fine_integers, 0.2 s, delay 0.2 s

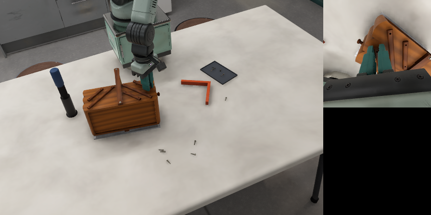R 395 -101 174, 0 0 -100, 54 -84 0, 11. Camera 1240 -337 920, -67 22 -70, 39 92 -8
39504,-10144,17376,30157,8776,-11,1130

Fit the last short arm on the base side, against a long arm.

39471,-10070,16443,30183,8699,68,39
